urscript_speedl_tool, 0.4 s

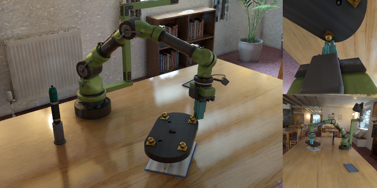R 203 595 1101, -7 100 -5, -45 1 89, 6. Camera 718, -1 42 91, 100 2 0

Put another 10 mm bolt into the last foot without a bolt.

speedl(in_tool([0.000, 0.000, 0.000, 0.00, 0.00, 0.00]), a=5)
rq_move(198)
